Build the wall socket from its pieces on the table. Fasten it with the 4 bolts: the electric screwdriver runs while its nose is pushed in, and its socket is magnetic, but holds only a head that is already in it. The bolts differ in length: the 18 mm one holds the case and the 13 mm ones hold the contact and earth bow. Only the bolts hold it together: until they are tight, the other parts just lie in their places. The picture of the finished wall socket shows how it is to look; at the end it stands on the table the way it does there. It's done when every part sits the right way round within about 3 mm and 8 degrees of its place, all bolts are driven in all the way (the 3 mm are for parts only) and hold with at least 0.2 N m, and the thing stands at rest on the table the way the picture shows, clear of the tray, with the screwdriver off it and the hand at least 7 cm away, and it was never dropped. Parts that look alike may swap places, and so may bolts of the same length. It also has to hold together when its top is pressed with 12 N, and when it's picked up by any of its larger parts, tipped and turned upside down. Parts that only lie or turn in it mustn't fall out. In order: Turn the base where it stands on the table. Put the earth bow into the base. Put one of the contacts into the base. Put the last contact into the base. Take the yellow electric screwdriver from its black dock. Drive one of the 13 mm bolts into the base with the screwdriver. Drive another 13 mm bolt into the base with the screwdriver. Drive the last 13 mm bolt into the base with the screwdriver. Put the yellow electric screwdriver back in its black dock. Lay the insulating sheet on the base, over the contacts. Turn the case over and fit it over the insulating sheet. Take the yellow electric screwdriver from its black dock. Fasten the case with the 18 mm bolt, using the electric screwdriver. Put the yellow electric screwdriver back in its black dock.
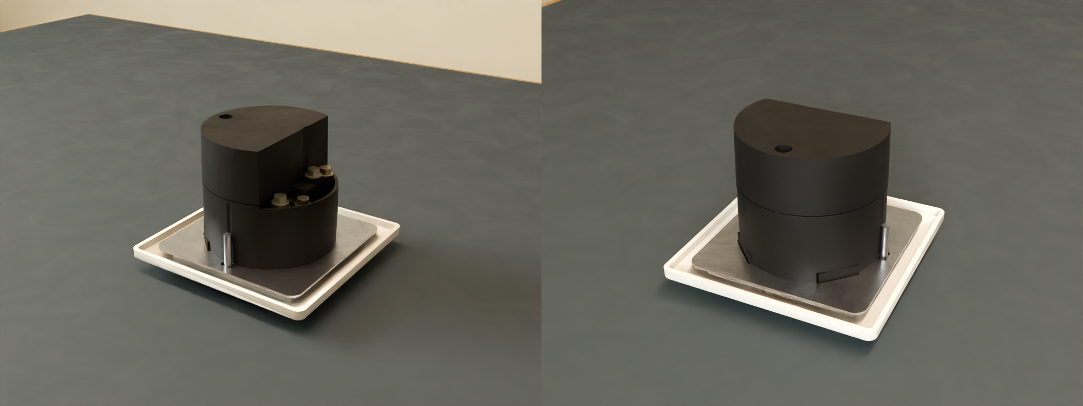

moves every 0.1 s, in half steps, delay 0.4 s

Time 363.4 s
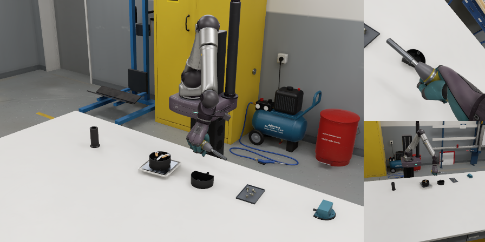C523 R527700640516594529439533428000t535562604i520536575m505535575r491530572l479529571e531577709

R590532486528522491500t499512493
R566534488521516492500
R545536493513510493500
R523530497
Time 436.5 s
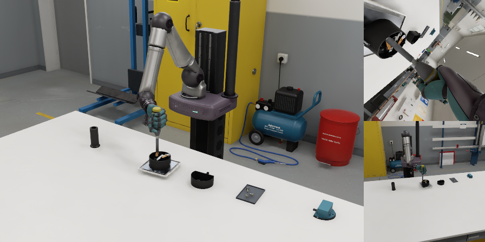C523 R472669636470507405594516471000t536563604i519534573m505534574r491528569l480528569e479577724

hold
Rt498511493
hold
hold
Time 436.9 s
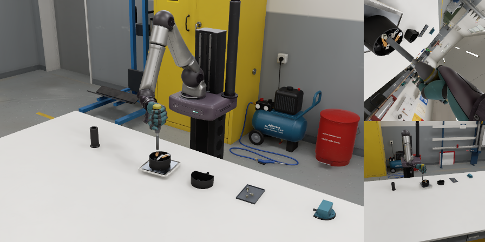C523 R472666637470507405594516471000t536563603i520534573m506534574r491528569l480528569e481575726

hold
Ri501508480
hold
hold
hold
hold
hold
hold
hold
Rm499509477l497513477
hold
hold
hold
Rl498513477
hold
hold
Rr499514482
Rm500509477
hold
hold
hold
hold
hold
hold
Rr498514482
hold
hold
hold
hold
hold
Rm500509477
hold
hold
hold
hold
hold
hold
hold
hold
hold
hold
hold
hold
Rr498514482
Rt498511493
hold
hold
hold
hold
hold
hold
hold
hold
hold
Ri502508481
Rm501509477
hold
hold
hold
hold
Ri501508481m500509477
hold
hold
hold
hold
hold
Rm499509477
hold
hold
hold
Rl498513477
hold
hold
hold
Rr498514483
Rm500509477
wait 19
Rm501509477
hold
hold
hold
hold
hold
Rm500509477
hold
hold
hold
hold
hold
Rm499509477
hold
hold
hold
hold
Ri501508480
hold
hold
hold
Rm500509477
Rl497513477
hold
hold
hold
hold
Rl498513477
hold
hold
hold
hold
hold
hold
Rt497511493
hold
Rm501509477
hold
hold
hold
hold
Rm500509477
R500494503i501508481
R500484503
R500476503
R500478503
hold
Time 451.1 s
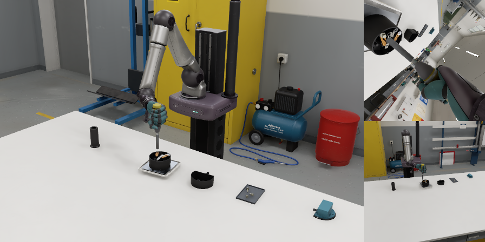C523 R472665637470507405594516471000t536563603i519534573m506534574r491528569l480527569e482575726

hold
hold
hold
Rt498511494m499509477
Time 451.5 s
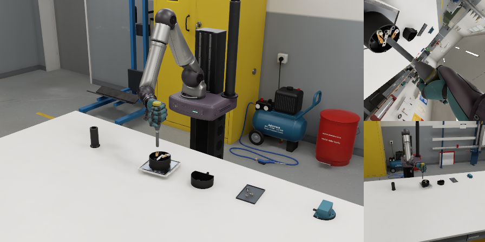C523 R472663637470507405594516471000t536563603i519535573m506534574r491528569l480527569e483573728

hold
B500507500
Rt498511493 B500519500
B500535500
B499548500
B499557501
Rm500509477 B499562501
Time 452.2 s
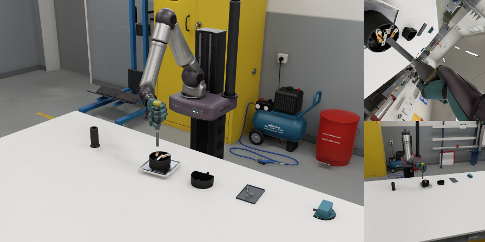C523 R472662636470507405594516471000t536562604i519535573m505534574r491528569l480527569e484573727

B500563500
B500559500
B499552500
B499541501
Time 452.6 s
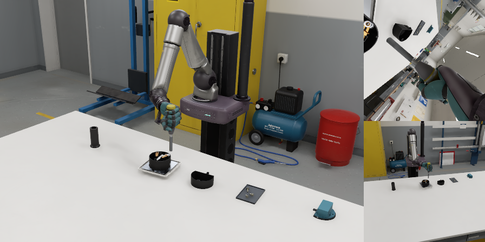C523 R487662626470507405594516471000t536563604i519535573m505534574r491528569l480527569e499573717

Ri502508481r499514482 B500528500
B500512500
hold
hold
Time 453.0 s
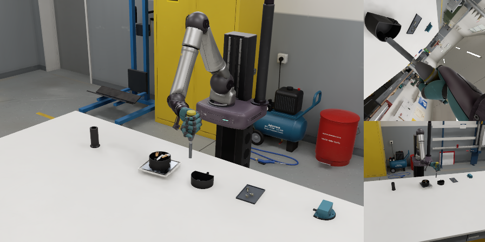C523 R509662610470507405594516471000t536563604i519535573m505534574r491528569l480527569e519573702

Rt498511492
hold
hold
hold
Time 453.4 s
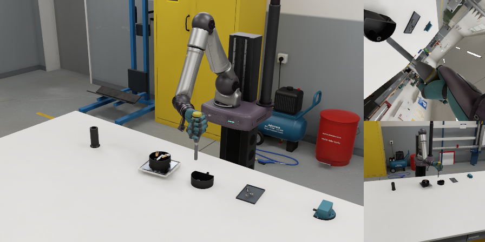C523 R512662607470507405594516471000t536563604i520535573m505534574r492528569l480527569e524573698

Rt498511494
Rm500509477
Rr498514483
hold
Ri501508481
hold
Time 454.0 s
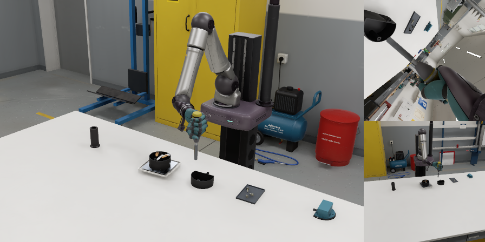C523 R513662607470507405594516471000t537563603i520535573m505534574r492528569l480527569e524573698

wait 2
Rt497511493
hold
R503498500503500500500
R513500493504502504500
R528502482509502508500r498514483
R549508466514506514500
R570514450520508519500
R588520434526510525500
R601524423530510529500
R607530417533512532500
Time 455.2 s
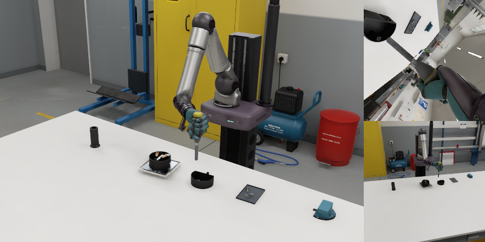C523 R513662606469507405594517471000t536563603i520535573m505534574r492528569l480527569e526572698

R611536415535512533500
R610540417538512533500
R608544418537512530500
R603546421539512529500
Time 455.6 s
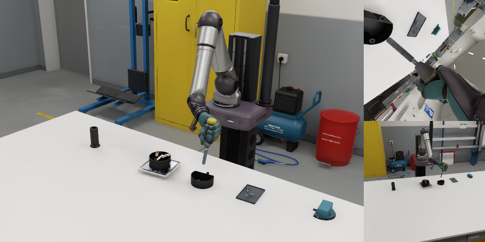C523 R524665598464513408590531469000t536563603i519535573m505534574r491528569l480527569e534571695

R600548421537512527500
R597550421537512527500l498513477
R597552421536512529500
R594552421537512530500e675604441
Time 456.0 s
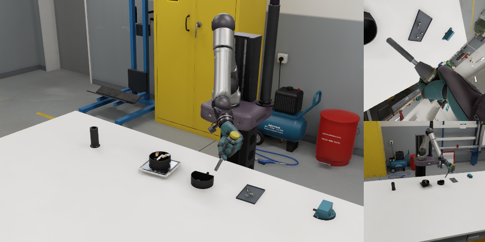C523 R540672584455522414580552471000t536563603i519534573m505534574r491528569l480527569e548572685

R592552421539512529500
R587554423537512527500
R580560427537512525500
R571564438533510523500
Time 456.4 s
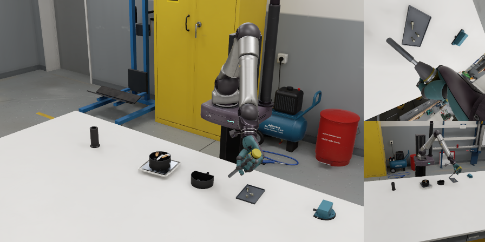C523 R557683569444532424567571480000t536563603i519534573m505534573r491528569l480527569e573581674

R558564451529508519500
R542558468520506514500
R526548481514504508500
R514536491
